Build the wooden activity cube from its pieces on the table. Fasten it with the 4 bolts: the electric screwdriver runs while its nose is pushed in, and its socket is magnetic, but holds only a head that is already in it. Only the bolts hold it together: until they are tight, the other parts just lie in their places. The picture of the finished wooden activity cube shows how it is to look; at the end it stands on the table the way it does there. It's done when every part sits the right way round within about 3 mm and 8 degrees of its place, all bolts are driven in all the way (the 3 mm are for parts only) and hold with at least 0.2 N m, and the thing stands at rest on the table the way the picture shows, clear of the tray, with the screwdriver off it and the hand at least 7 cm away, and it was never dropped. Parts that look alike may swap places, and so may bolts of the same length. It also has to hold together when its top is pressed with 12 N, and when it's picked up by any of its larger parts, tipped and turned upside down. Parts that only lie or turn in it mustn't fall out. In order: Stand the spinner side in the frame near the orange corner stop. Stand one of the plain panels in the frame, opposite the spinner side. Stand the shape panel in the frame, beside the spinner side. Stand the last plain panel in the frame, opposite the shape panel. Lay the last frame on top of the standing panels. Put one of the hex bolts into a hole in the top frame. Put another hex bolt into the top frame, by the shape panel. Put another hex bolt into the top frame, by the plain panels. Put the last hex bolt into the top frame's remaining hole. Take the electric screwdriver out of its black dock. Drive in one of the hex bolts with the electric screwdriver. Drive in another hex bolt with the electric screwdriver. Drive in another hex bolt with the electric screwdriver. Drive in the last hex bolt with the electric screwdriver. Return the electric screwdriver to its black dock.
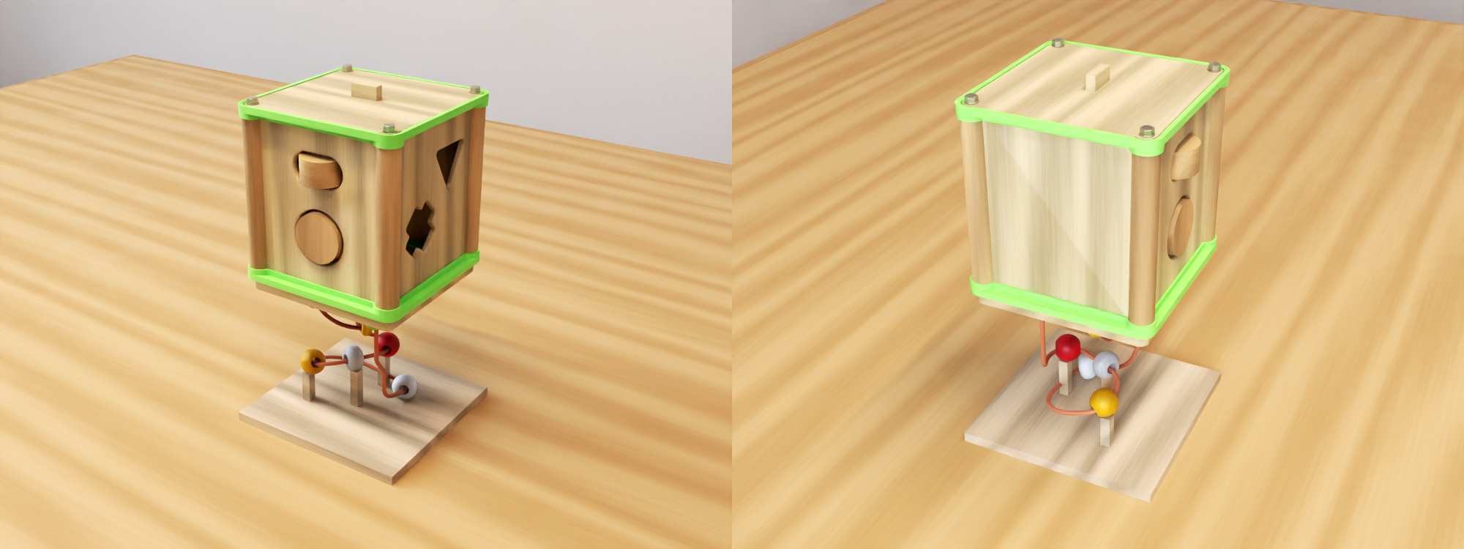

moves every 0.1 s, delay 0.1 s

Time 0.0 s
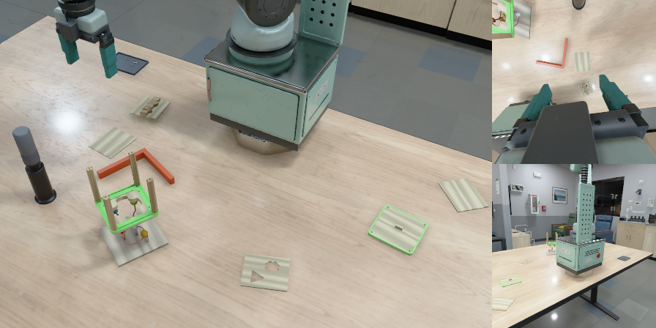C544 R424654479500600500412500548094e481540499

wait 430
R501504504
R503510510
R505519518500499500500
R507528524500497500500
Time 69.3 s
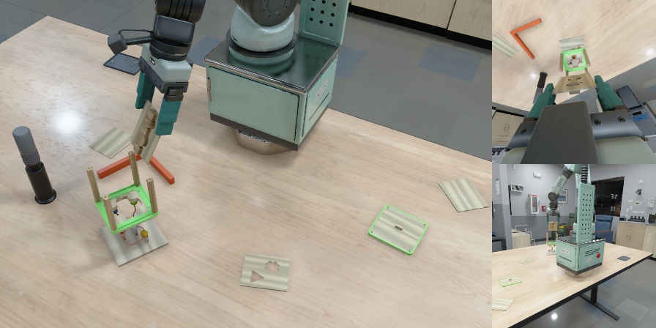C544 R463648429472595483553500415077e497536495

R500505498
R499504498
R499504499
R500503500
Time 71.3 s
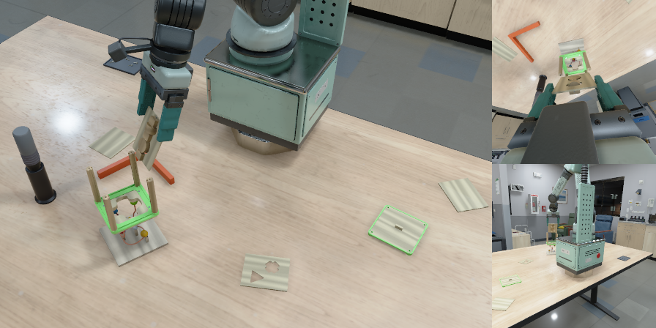C544 R463652429474595484552499415077e494537493

R496498498504498495500
R496499498503498495500
R497499498503499496500
R497499498502500497500
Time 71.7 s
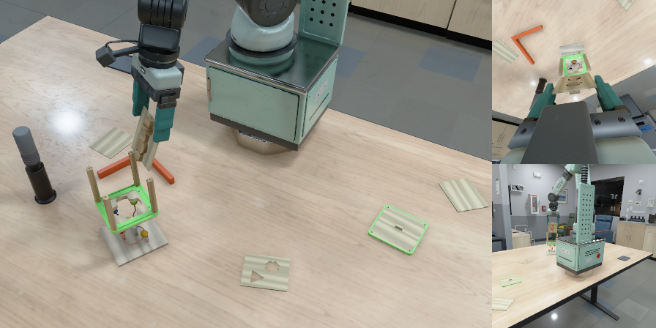C544 R461651428482598487554499416077e488539493

R499499498502502497500
R499500498
R499500499501502498500
R499500499501502498500
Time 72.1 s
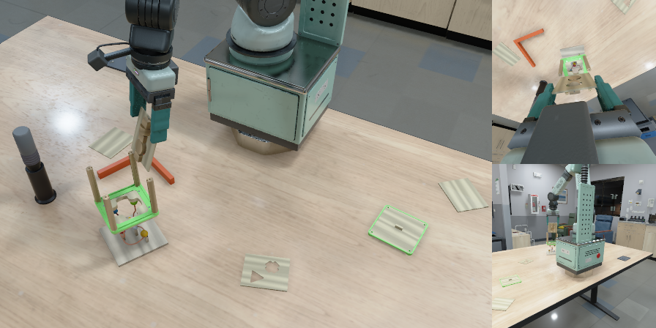C544 R460651427486599491553499415077e485540492

R498500499502501497500
R498500499503500497500
R497500498503499496500
R496500498503498495500
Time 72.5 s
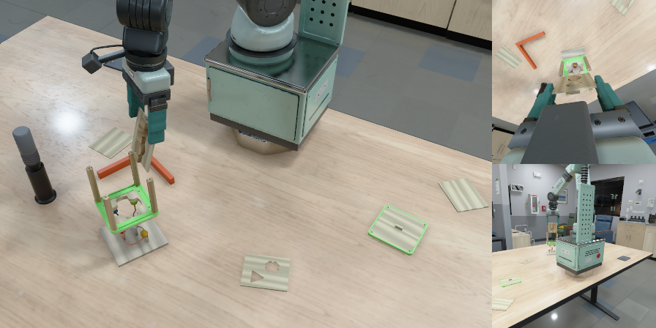C544 R460651427490599493552499414077e483541492

R494499497504497494500
R495500496505498493500
R495500496505499492500
R495500497504500493500
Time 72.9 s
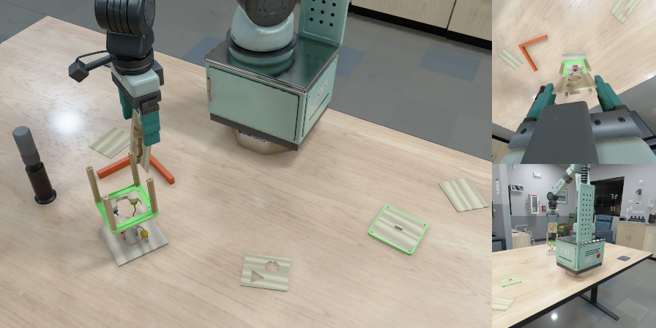C544 R457651425499600499554500416077e475545490

R495501497504500495500
R497501498502500497500
hold
R500500500500500500500
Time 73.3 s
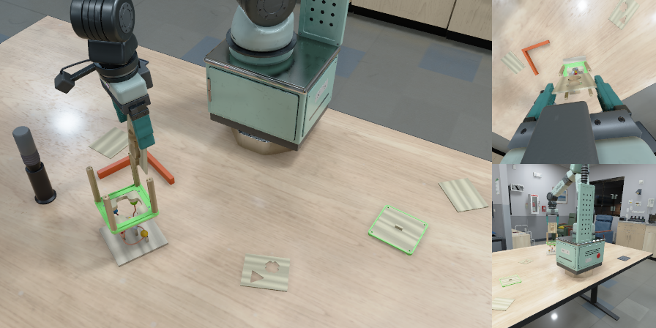C544 R456651424507600504554500416077e469548488

hold
Re514495492
hold
hold
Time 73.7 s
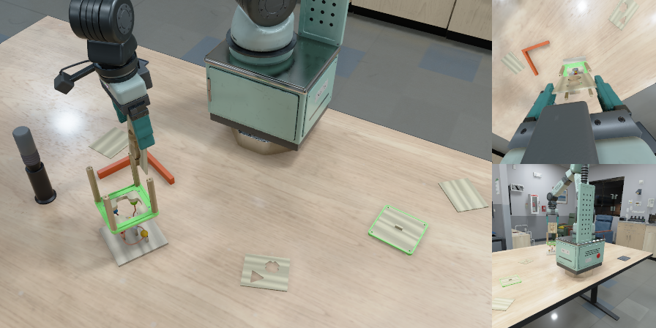C544 R456651424507600504554499416077e472547487

hold
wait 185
R502501501498500503500
R504502503496500506500
R505503503495501508500
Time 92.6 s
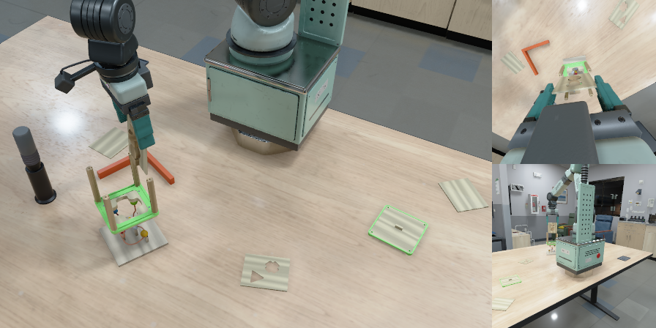C544 R456651425506600503554500416077e474546486

R505503502495501508500
R505503502495501508500
R505502503495500508500
R506502504495500508500
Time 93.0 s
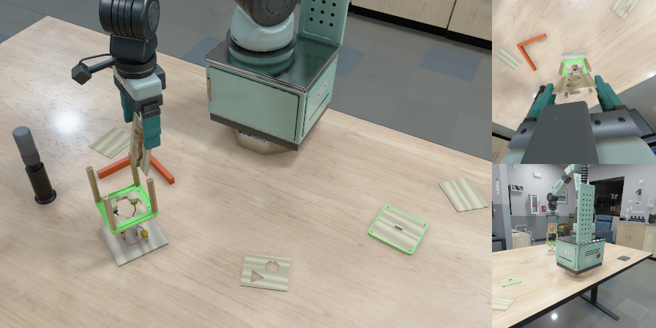C544 R458652426494600496553500415077e481543488

R506502504496501507500
R504501502498501504500
R501500501499500502500
hold
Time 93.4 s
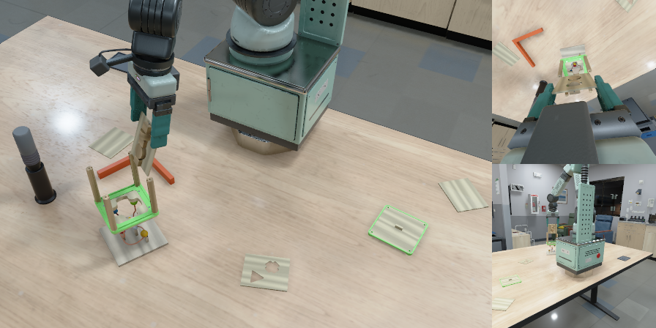C544 R460653427484598491553500415077e488540489

hold
hold
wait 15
R500501499499501499500
hold
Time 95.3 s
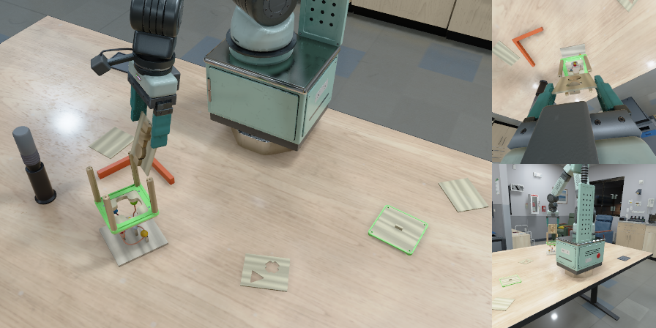C544 R460653427484598490553501415077e488540489

R500503500
R500504500
hold
R500500501
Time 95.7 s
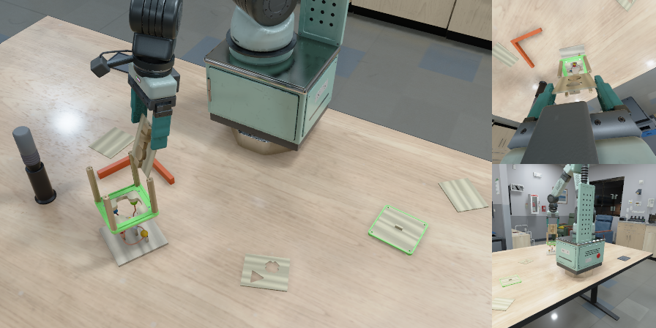C544 R460654427484598490552499415077e487540489

R499500501
R499500501
R500501501
R500501501
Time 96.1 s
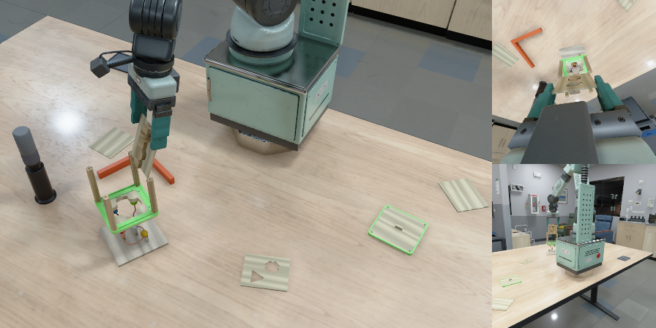C544 R460655427484598490552499415077e487540489

R501501501
R501500501
R501500501
R501501501500501500500
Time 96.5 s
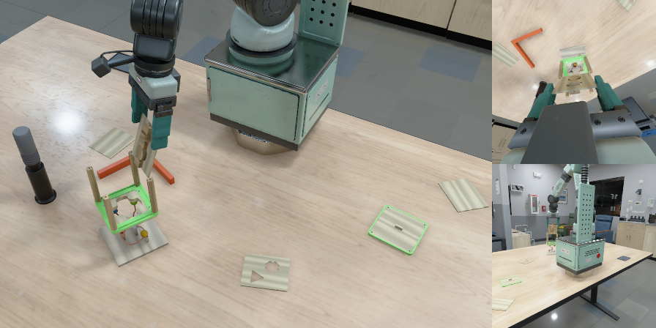C544 R460655428484598490552499415077e487540489

hold
R501501500
R501501500501500499500
R500500500502499498500
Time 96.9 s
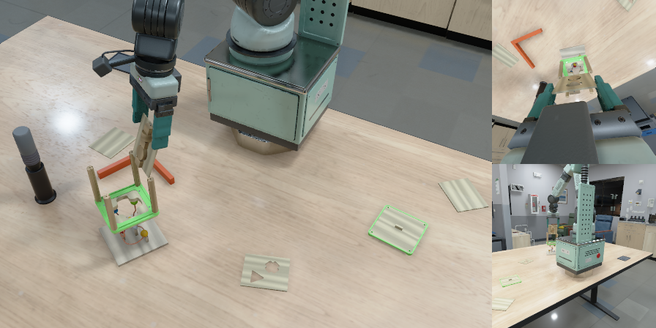C544 R461655428484598489552499414077e488540489

R499500499502498497500
R497500498503498495500
R497499498504498494500
R497499498504498494500
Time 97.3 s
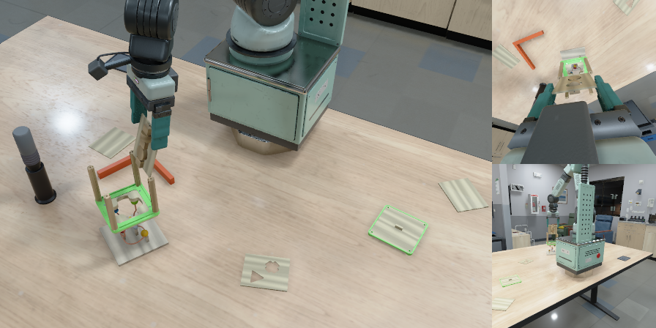C544 R460655427489599492553500415077e485541489

R497500498503499495500
R497500498502500496500
R498500499502501497500
R499500499502502497500
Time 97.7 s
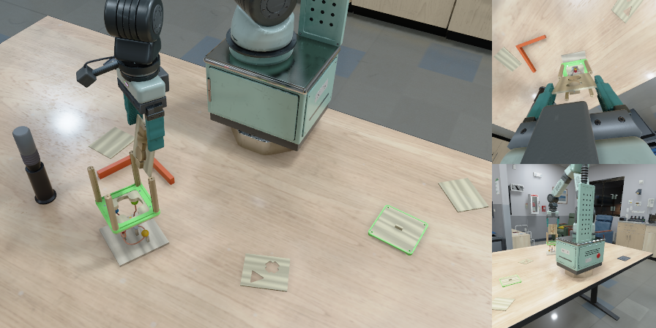C544 R459654426496600497554499416077e480543488

R500500499502502498500
R499500499501502498500
R499500499501502497500
R498500499502501497500
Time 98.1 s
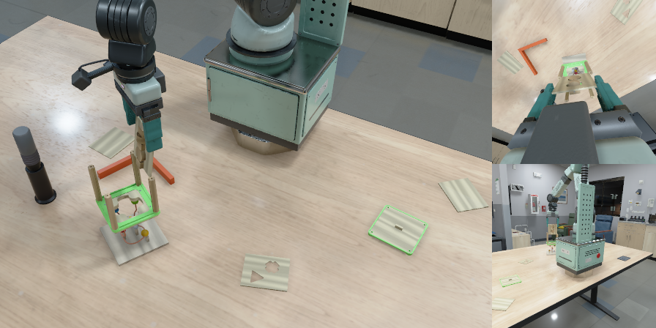C544 R458654426499600499552500415077e478544487

R498500499503499496500
R497500498503498495500
R496500497504497494500
R496500497505497493500
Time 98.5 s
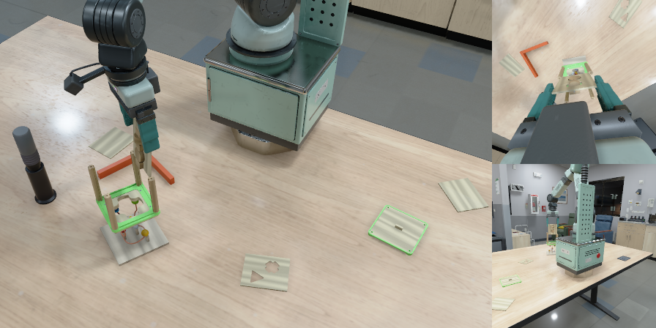C544 R457654425506600503552499415077e474547486

R496501497505499492500
R495501497505500492500
R495501497505499493500
R497501498503500495500
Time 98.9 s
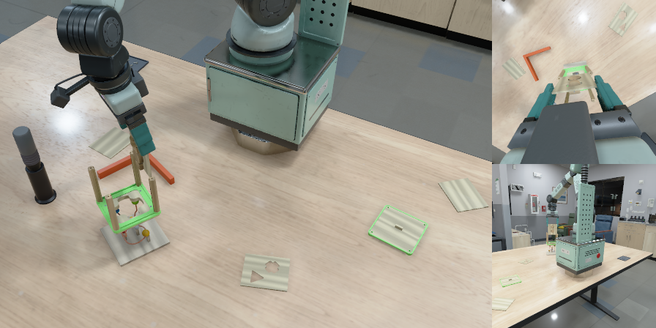C544 R455654424517598510554499416077e466552483

R499501499502500498500
hold
hold
hold
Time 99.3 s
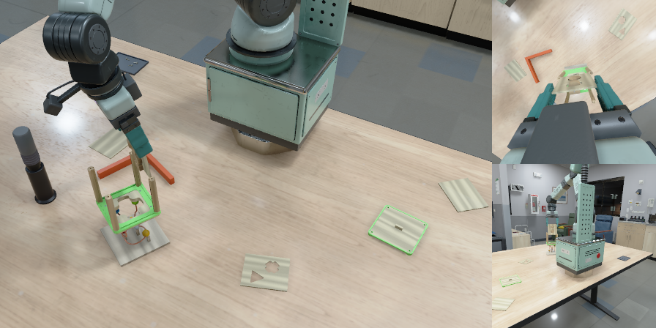C544 R455655424521597514555500416077e464554481

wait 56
R500502501499500500500
R501504501498500502500
R502506501498500503500
R502508501498500503500
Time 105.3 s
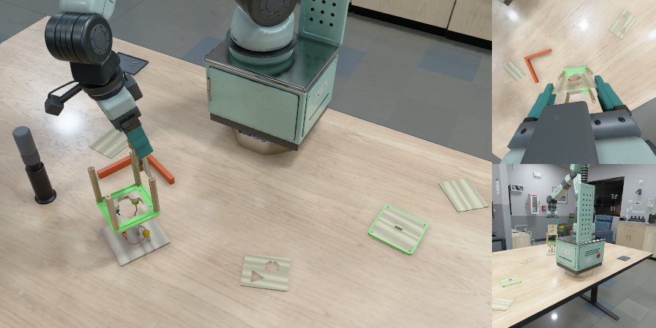C544 R455656424520597512555499416077e464554482

R502512500
R501515500499500501500
R501517500
R500516500
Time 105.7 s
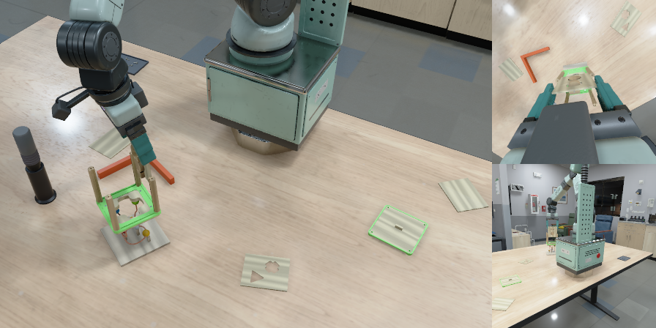C544 R455661424517598510554499416077e464554481

R500515500
R500513500
R500512500
R499510501
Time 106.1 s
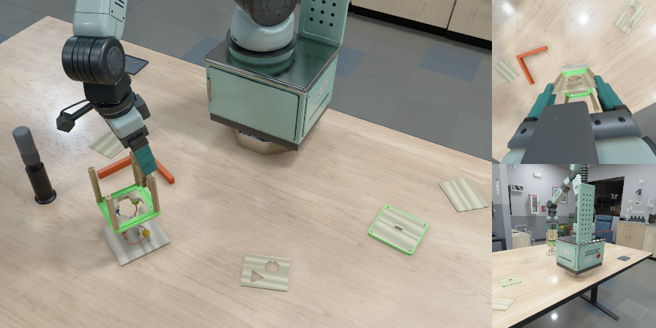C544 R456667424516598510555499416077e462557479

R499507501
R500505501
R500502500
hold
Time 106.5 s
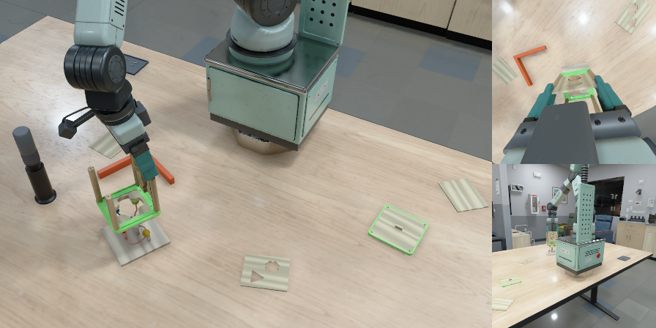C544 R455671424517598510555499416077e460559478

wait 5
R500500500500500500514
R500500500500500500513
hold
hold
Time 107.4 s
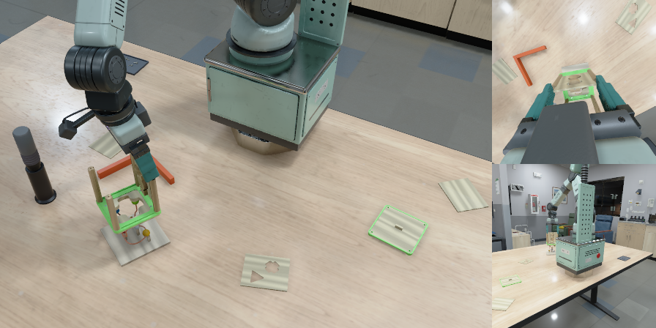C544 R455671424517598510555499416089e460559478

hold
hold
R500498500500500500504
R500495500
R500491499
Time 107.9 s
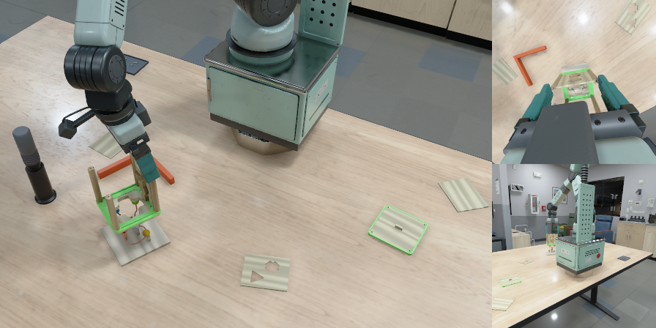C544 R455670424517598510555499416094e460559478

R500486499
R500484499
R500485500
R500491500
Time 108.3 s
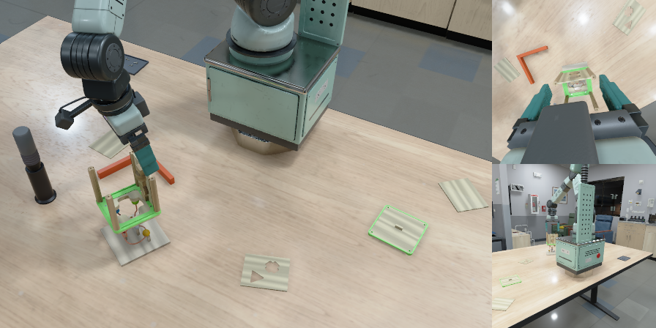C544 R455664424516598510555499416094e462556480

R500496501
R500499500
hold
hold
hold
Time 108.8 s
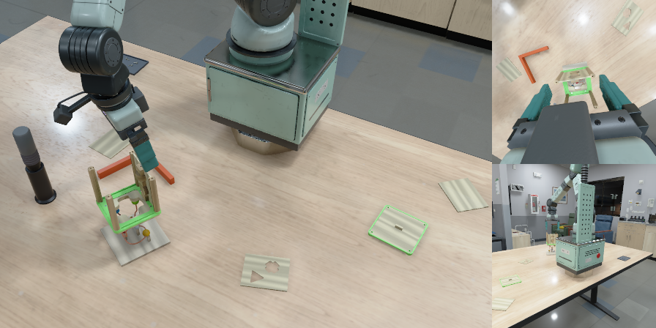C544 R455662424517598510555499416094e463555481

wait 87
R506502500
R515504500
R527506498500498501500
R539509497500496501500
R547511497500493501500
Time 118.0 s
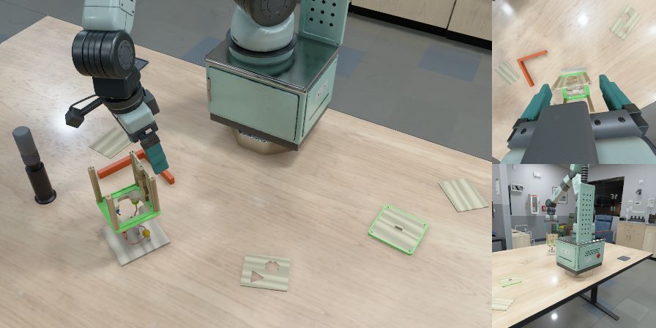C544 R462664424516598510556499417094e465554479

R551512497499491501500
R552513497499490501500
R553513498499489501500
R553513500499489501500
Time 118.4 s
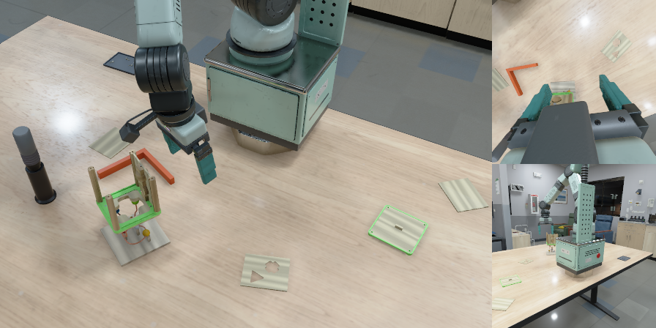C544 R483669422513599511565500424094e472553472

R553513502499489501500
R554514503498489501500
R554514502498489501500
R553514502499489501500
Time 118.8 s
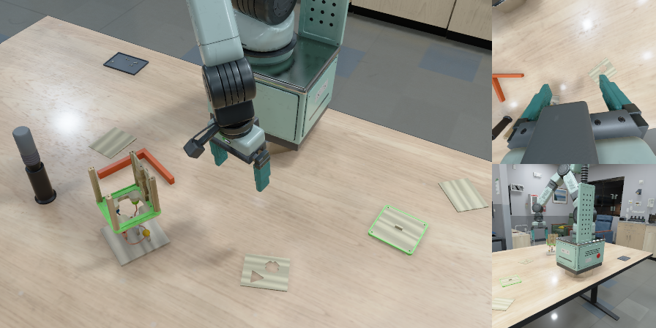C544 R506675422509599511577500436094e482554463

R553513503499489500500
R552511505498489500500
R550510507498489501500
R551509508498489501500
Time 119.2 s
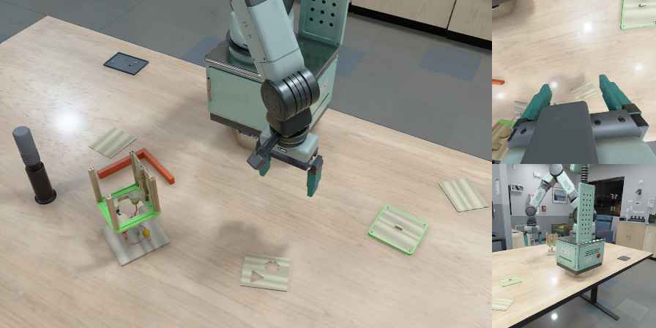C544 R529681423506599510587500450094e495557453

R550509508498489500500e539506488
R552510510498489500500
R550512511499489501500
R550512512499489500500
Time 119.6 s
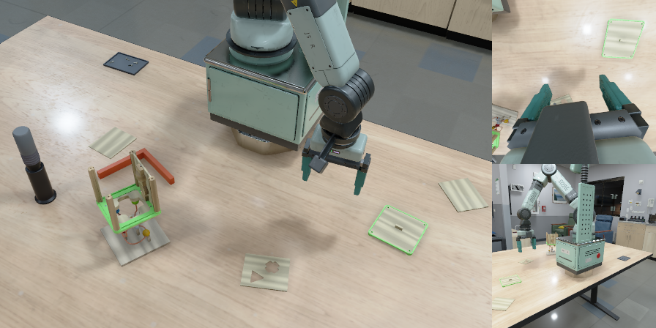C544 R551685426503600508594500465094e512559447

R550511513498489500500
R549510514498489500500
R550512515498489500500
R549512516498489500500
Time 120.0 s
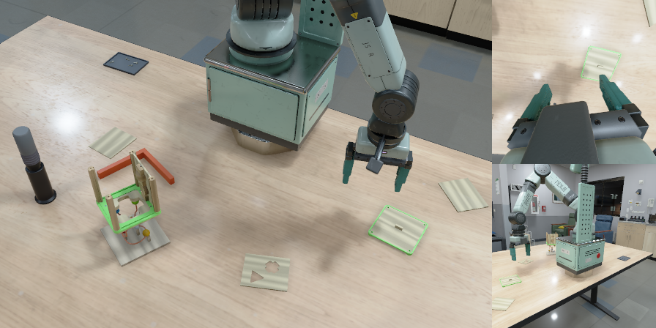C544 R573690431501600507598500481094e529564443

R548512516498489500500
R548512518498489500500
R548511519498489500500
R547512522498489499500
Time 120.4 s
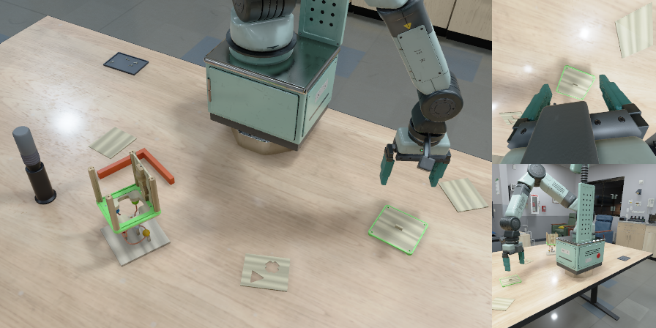C544 R594696438499600504600501498094e547572443

R546514525498489499500
R546513525498490499500
R545509522499491499500
R541510520499494500500
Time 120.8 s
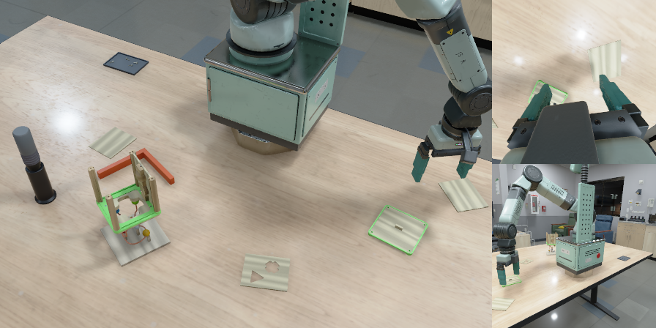C544 R615701447499600501599500514094e563580447

R536512518499496500500
R524514512
R512513506
R504509502
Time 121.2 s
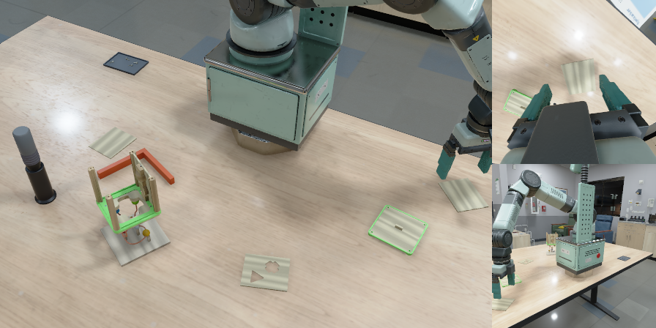C544 R630706454499600500598501521094e574589451

hold
R500500500
hold
hold
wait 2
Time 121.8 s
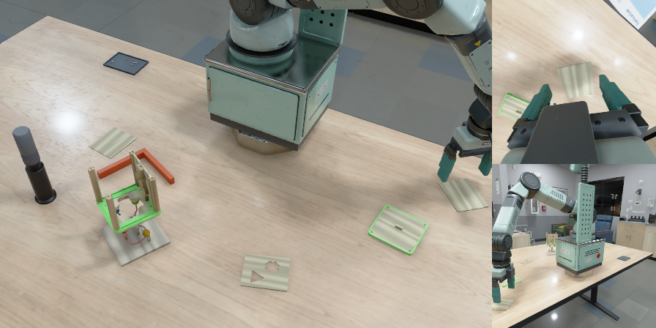C544 R631708455499600500598501521094e576590451

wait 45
R502502495
R503504488
R506508478
R509512470500499500500
R510515469
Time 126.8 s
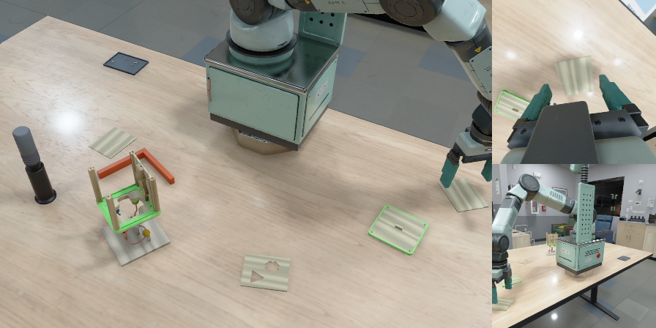C544 R632710450499600500598501521094e575594449

R509516475
R506515483
R502512491
R500508497
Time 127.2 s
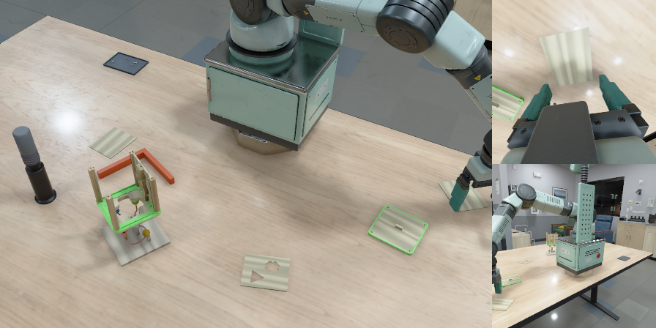C544 R636717439499600500598501522094e575604445

R500506499
R500505500
R500504501
R500503501
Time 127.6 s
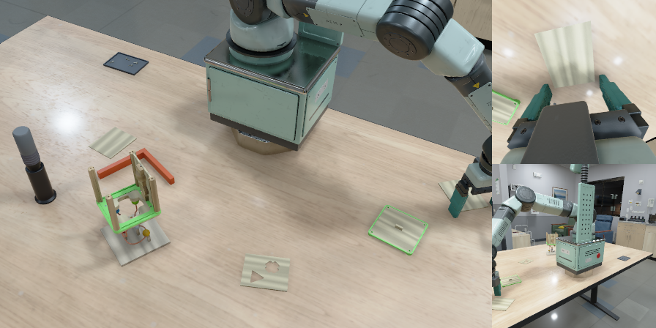C544 R635720438499600500598501522094e576606445

R500502501500500500479
hold
hold
hold
